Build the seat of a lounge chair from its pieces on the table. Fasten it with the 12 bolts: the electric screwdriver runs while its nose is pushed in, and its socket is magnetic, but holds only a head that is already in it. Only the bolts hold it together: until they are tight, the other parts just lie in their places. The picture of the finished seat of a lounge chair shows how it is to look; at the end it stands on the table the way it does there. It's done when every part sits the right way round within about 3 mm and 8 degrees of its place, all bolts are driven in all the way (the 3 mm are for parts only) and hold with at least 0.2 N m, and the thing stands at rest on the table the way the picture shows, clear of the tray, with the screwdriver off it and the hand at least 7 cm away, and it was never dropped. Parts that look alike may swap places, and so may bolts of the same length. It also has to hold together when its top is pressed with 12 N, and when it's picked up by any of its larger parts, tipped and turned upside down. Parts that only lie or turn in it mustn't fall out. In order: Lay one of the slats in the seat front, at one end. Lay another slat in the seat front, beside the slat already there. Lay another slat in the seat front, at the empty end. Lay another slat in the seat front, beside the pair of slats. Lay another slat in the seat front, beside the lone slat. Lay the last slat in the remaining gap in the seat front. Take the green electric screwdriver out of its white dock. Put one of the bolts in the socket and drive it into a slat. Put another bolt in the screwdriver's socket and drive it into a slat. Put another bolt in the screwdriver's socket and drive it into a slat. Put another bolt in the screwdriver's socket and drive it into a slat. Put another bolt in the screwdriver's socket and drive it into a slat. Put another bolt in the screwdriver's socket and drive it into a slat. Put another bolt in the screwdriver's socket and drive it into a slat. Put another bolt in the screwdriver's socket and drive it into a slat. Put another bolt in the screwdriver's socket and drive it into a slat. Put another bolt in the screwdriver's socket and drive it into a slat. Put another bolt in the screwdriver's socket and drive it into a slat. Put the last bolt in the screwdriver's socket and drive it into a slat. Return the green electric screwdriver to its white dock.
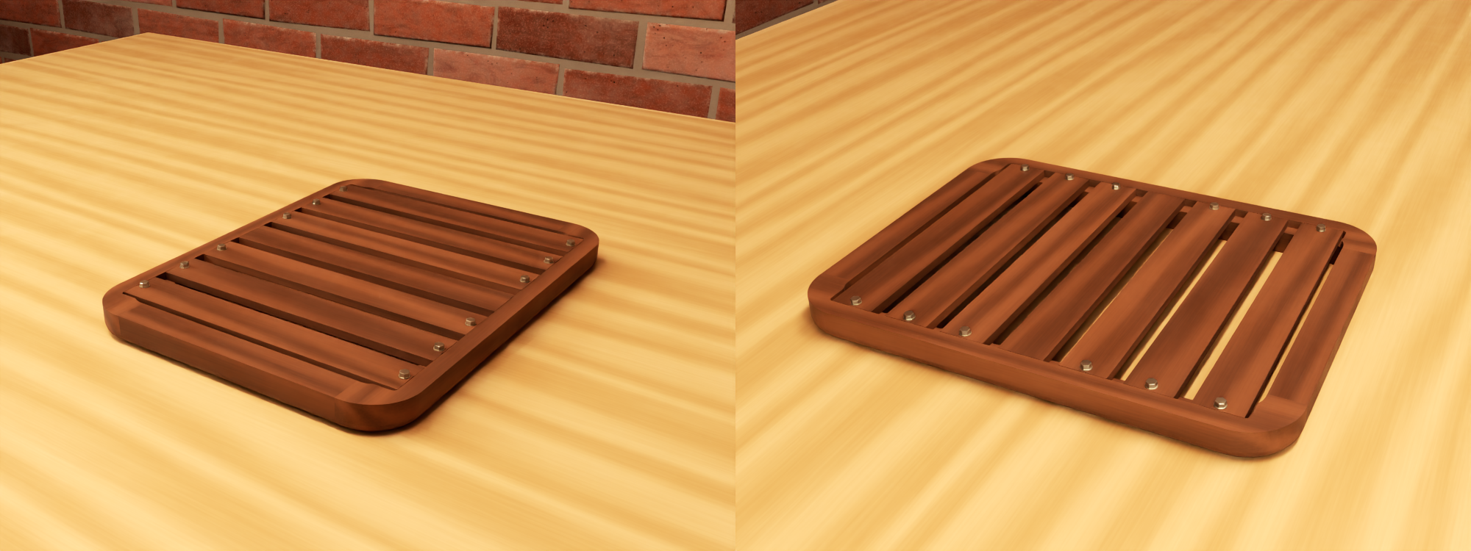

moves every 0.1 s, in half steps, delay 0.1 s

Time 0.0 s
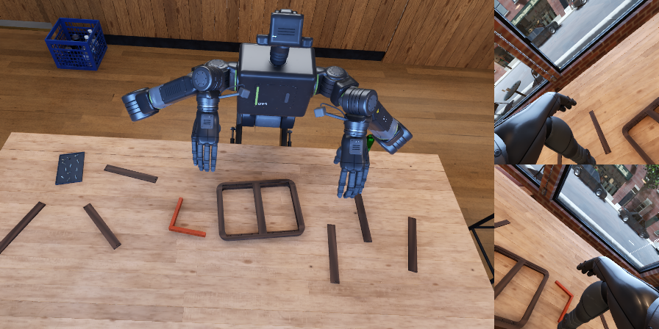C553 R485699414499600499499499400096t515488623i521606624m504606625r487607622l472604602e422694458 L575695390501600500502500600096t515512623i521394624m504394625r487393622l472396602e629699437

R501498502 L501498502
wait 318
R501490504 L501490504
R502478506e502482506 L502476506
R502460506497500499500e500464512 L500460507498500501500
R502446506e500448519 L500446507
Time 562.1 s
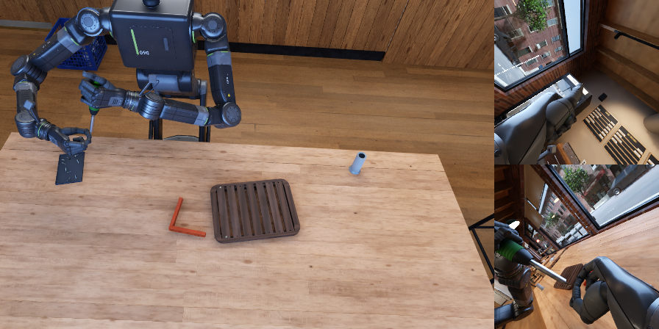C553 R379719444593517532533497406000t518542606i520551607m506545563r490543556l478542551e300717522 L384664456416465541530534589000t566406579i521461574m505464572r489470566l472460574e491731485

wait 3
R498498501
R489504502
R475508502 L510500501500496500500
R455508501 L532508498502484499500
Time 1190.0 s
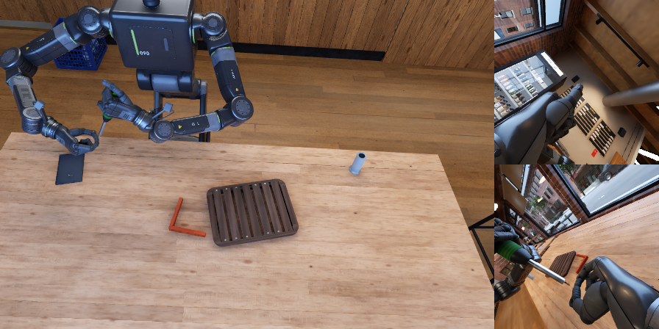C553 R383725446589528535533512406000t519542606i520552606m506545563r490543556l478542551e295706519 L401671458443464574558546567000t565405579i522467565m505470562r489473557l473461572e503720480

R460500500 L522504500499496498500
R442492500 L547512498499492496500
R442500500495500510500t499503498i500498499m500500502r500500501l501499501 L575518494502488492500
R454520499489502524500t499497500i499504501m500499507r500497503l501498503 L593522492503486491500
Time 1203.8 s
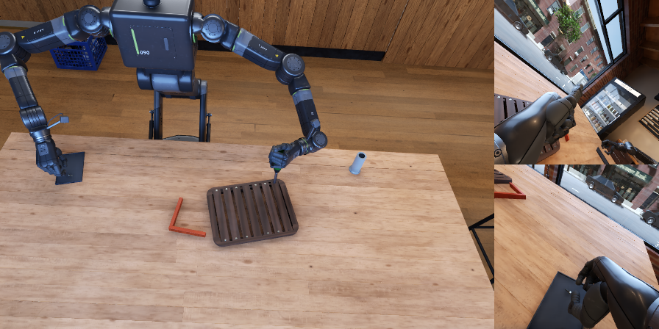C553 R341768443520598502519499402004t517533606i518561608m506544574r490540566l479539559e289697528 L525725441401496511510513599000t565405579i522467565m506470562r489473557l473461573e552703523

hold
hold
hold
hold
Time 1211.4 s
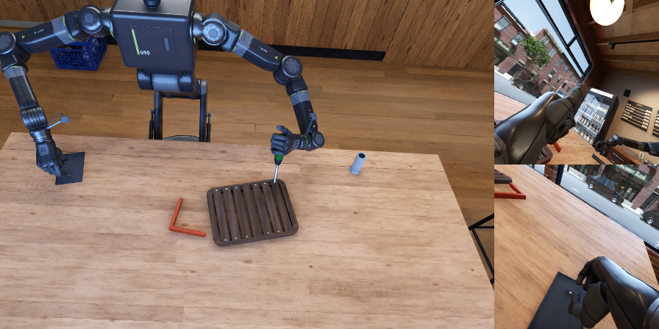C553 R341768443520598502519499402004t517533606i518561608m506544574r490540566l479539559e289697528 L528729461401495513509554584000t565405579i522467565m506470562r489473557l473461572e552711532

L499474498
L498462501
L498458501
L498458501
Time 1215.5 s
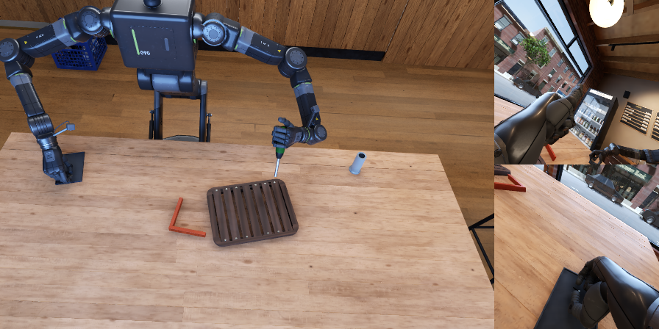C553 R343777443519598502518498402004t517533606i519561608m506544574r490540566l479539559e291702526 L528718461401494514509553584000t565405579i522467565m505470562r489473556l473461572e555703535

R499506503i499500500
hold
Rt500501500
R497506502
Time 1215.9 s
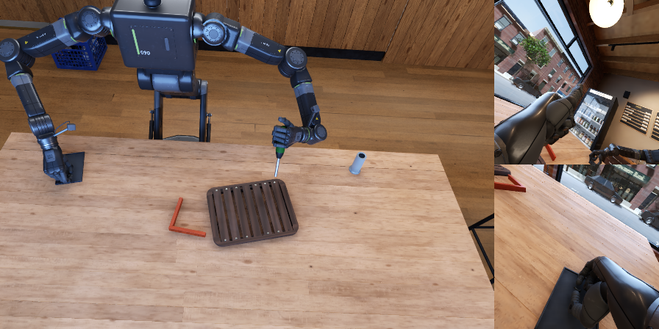C553 R344777443520598501518498402003t517534606i518561607m506544574r490540566l479539559e291703526 L528718461401494514509553584000t565405579i522467565m505470562r489473556l473461572e555703535

R497508502t500503499i500497499m500500499r500500499l500500499
Rt501505498i501495498m500500497r500500497l501500497
Rt501505497i501495498m500500497
Rt501504498m500500497r500500497l501501497
R498496501i500498500m500500497r500500497
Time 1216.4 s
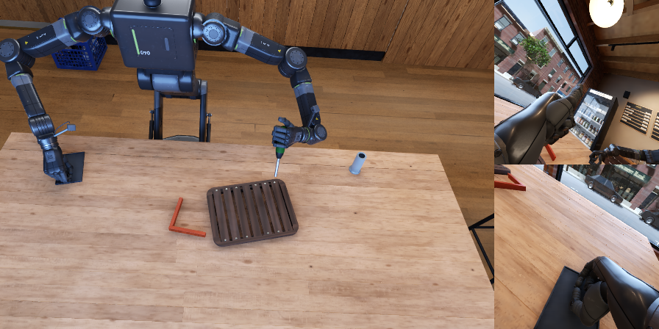C553 R343778443519598502518498402000t518539603i519556605m506544571r490540563l479539556e291703526 L528718461401494514509553584000t565405579i522467565m505470562r489473556l473461572e555703535

R498496501t500502500i500498500m500500497r500500497l500500498
R500502500t500502500i500498500m500500497r500500497l500500498
Rt499500501i500499501m500500497l500500498
Rt500502500i500498500m500500497r500501497l500501498
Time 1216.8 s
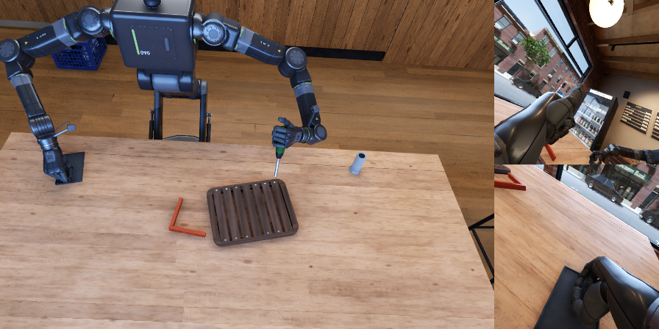C553 R343778443519598502518498402000t518540604i519554606m507544567r490540559l479540553e292703526 L528718461401494514509553584000t565405579i522467565m505470562r489473556l473461572e555703535

Rt500503499m500500497l500501498
hold
Rt500504499i500497499m500501498r499501499l500501499
R498498501
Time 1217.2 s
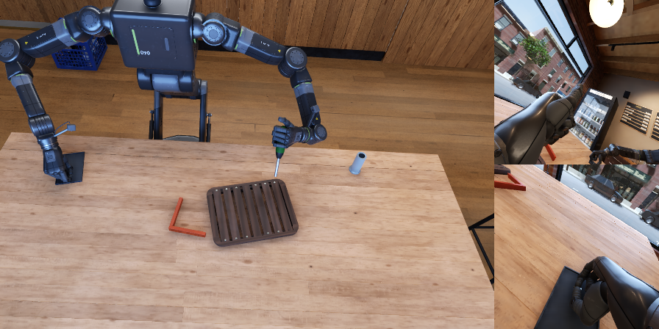C553 R343778443519598502518498402000t518541604i519554606m507544563r490541557l479541551e291703526 L528718461401494514509553584000t565405579i522467565m505470562r489473556l473461572e555703535

R498492501r500501499
R497486499500504500500i501496498r500501499
R497482499499512498500t501504498
R497486499500524500500i501495498
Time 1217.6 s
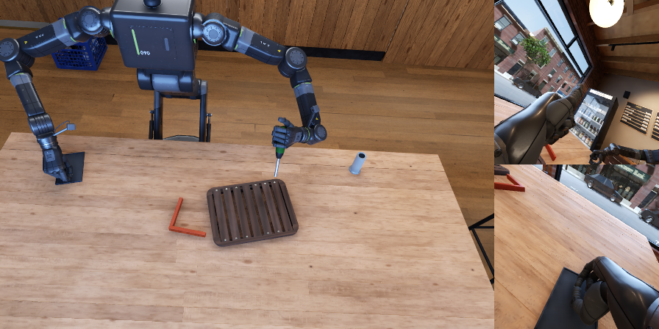C553 R343776443520598501515498401000t518541605i519554607m507545563r490542556l479542551e291702527 L528718461401494514509553584000t565405579i522467565m505470562r489473556l473461572e555703535

R497494499500534500500
R499498498500538500500
R498498501500540500500t500505497
R498498501500540500500
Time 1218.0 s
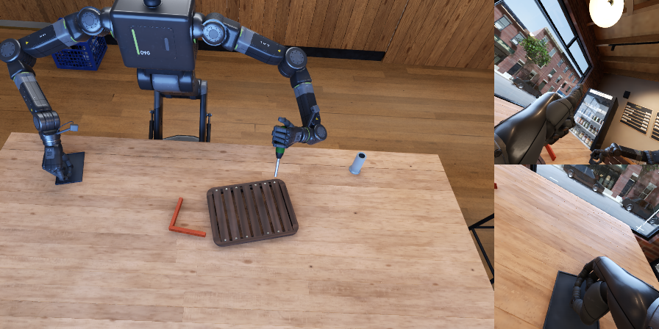C553 R344775442519598497491499400000t518541605i519554607m507545563r490542556l479542551e292705528 L528718461401494514509553584000t565405579i522467565m505470562r489473556l473461572e555703535

R498500501500540500500e507518496
R500500500500540500500
R500498500500540500500
R501498502500540500500
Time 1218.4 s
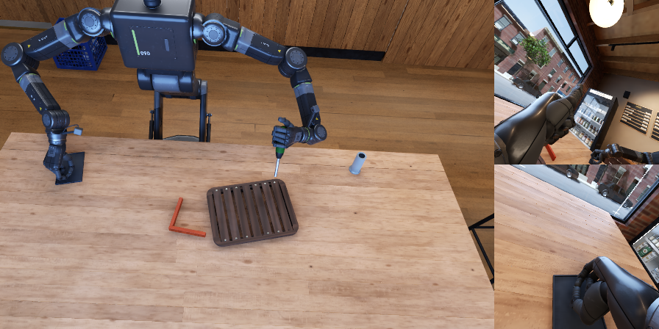C553 R344775442518598491464498407000t518541605i519554607m507545563r490542556l479542551e293709527 L528718461401494514509553584000t565405579i522467565m505470562r489473556l473461572e555703535

R498498501500540500500
R499500503500540500500t501505497
R499500503500540500500
R499500503500540500500
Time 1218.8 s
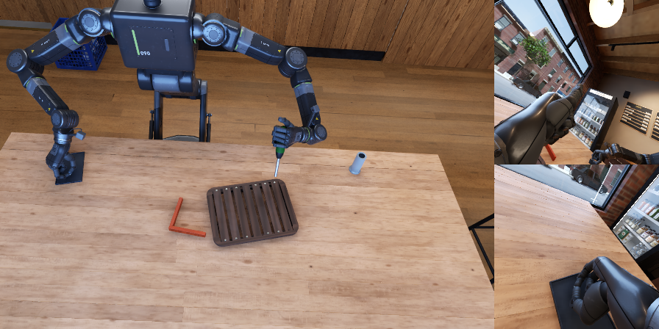C553 R344775442515598486440498420000t518541605i519554607m507545563r490542556l479542551e297714525 L528718461401494514509553584000t565405579i522467565m505470562r489473556l473461572e555703535

R501500502500540500500
R501500502501540502500
R500500500501540502500e530528473
R500500500500540500500
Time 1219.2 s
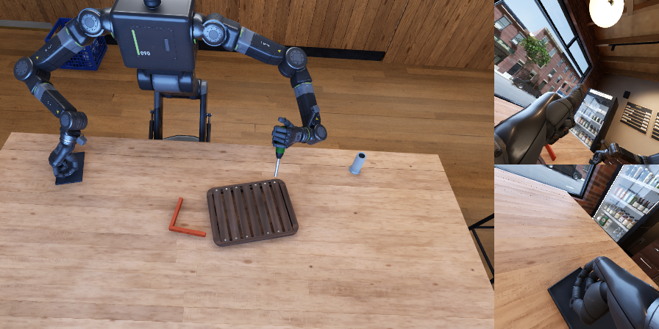C553 R345775441511598483420498439000t518541605i519554607m507545563r490542556l479542551e302721521 L528718461401494514509553584000t565405579i522467565m505470562r489473556l473461572e555703535

R500500500500540500500
R500500500500540500500
R500498500500540500500i501496498
R498500501500540500500
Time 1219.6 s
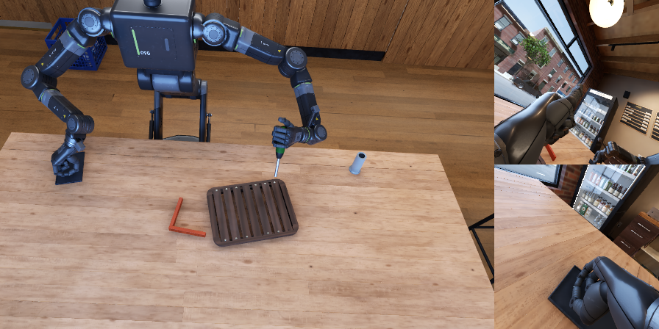C553 R345775441506598480407498463000t518541605i519554607m507545563r490542556l479542551e308726517 L528719461401494514509553584000t565405579i522467565m505470562r489473556l473461572e555703535

R501500502500540500500
R501502502501540502500i500496498e536520474
R502504499501540502500
R500506500500532500500
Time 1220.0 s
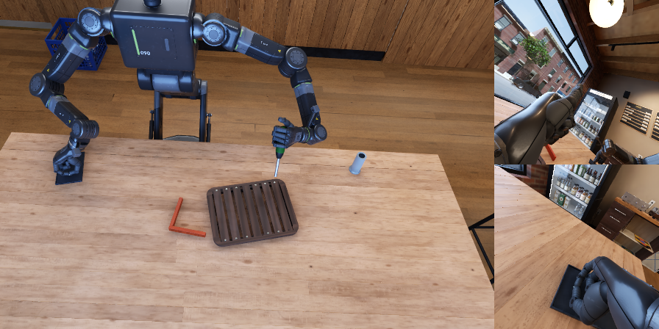C553 R345775440500598480401498490000t518541605i519554607m507545563r490542556l479542551e315731512 L528718461401494514509553584000t565405579i522467565m505470562r489473556l473461572e555703535

R500508500500518500500
R498504501500508500500
hold
R497500499
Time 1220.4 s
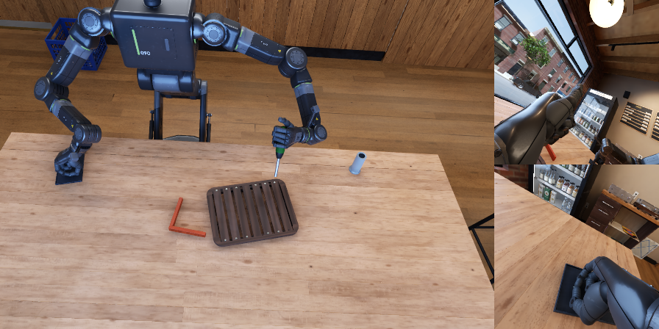C553 R345776440498598480400498499000t518541605i519554607m507545563r490542556l479542551e318732511 L528719461401494514509553584000t565405579i522467565m505470562r489473556l473461572e555703535

R497500499
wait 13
Rt500503498i500498499
Rt500501500i500499500
Rt500499500i500501500
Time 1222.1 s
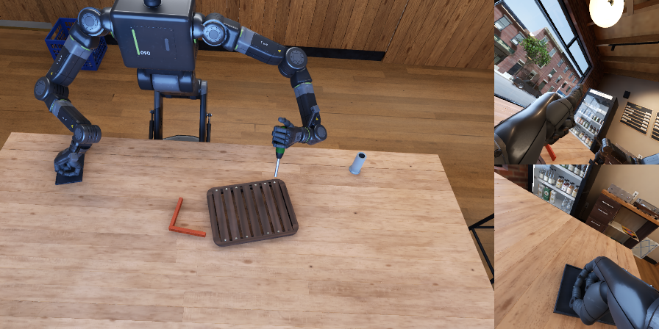C553 R344776440498598480400498499000t518541605i519554607m507545563r490542556l479542551e318732511 L528719461401494514509553584000t565405579i522467565m505470562r489473556l473461572e555703535

Rt500498500i500502500
Rt500497500i500503500
Rt500495500i499505500m500499504r500498502l500499502
Rt500495500i499505500m500499506r500498506l500498505
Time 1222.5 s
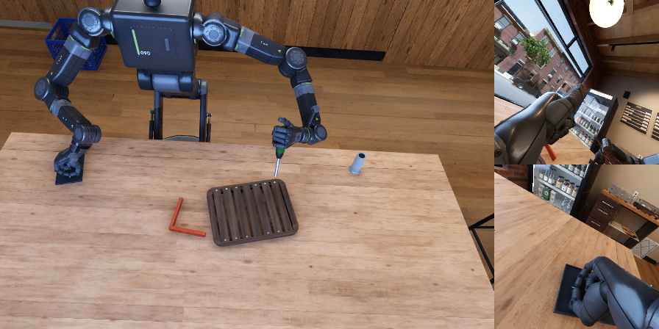C553 R344776440498598480400498499000t518538605i519557607m507544564r490542557l478541551e318732511 L528719461401494514509553584000t565405579i522467565m505470562r489473556l473461572e555703535

Rt499496501m500500506l500499504
Ri500501501m500500506
Rt500499501m500500505r500500502l500500502
R498496501m500499503r500500502
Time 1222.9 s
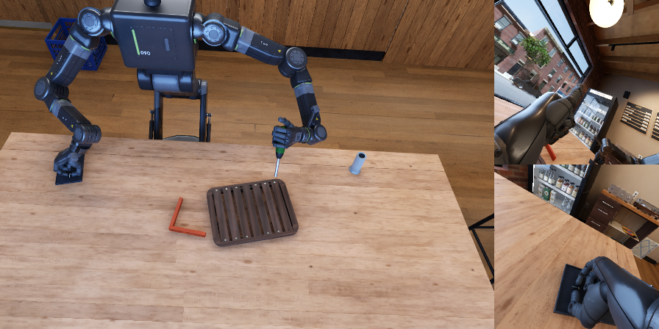C553 R344776440498598480400498499003t517534606i518560608m507544572r490540562l478540556e318732511 L528719461401494514509553584000t565405579i522467565m505470562r489473556l473461572e555703535

R499488503m500500502r500500502l500500502
R499478506r500500502l500500502
R499470506r500500502
R496464505r500500502l501499502e487480492
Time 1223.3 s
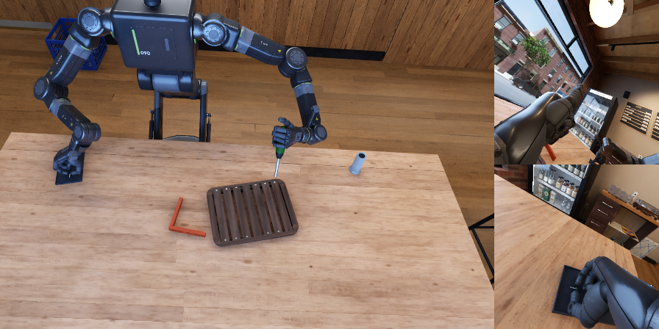C553 R345774440498598480400498499003t518533607i518560608m507543574r490540565l478540558e317732511 L528719461401494514509553584000t565405579i522467565m505470562r489473556l473461572e555703535

R496462505e475462480
R496470505e473454477
R498484504
R498494501
